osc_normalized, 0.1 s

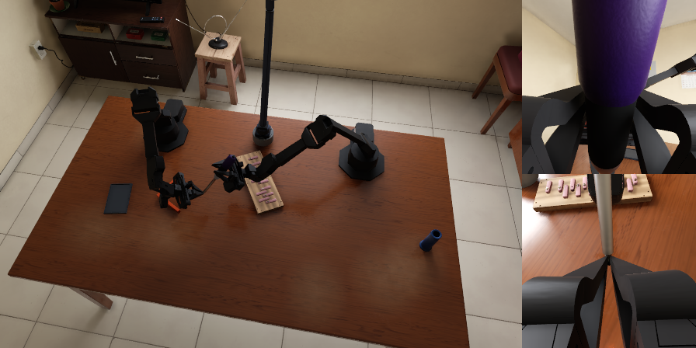R 408 -186 103, -34 63 -70, 88 47 -1, 2. L 373 -117 246, 37 -72 58, -89 -46 0, 29. Camera 1114 200 1395, -54 -10 -83, -18 98 -1

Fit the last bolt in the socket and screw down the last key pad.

[-0.001, 0.002, 0.003, 0.002, 0.007, -0.005, 1.00, 0.000, 0.000, 0.000, 0.000, 0.000, 0.000, 0.41]
